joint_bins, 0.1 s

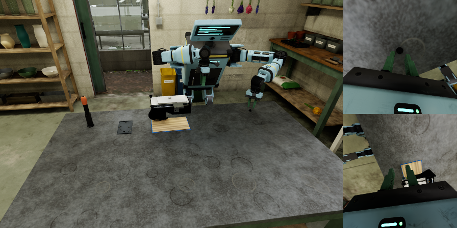R joints 136 30 -85 102 -74 100 -19, 475 -112 1039, 1 1 -100, 100 4 1, 31. L joints 131 63 -119 122 -96 71 16, 419 304 807, 0 -1 -100, -68 -73 1, 28. Torso joints 368. Base. Camera 1706 -428 1593, -84 7 -54, 8 100 0

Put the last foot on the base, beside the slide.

128 128 128 128 128 128 128 72 126 127 127 127 126 126 128 88 128 128 128 128
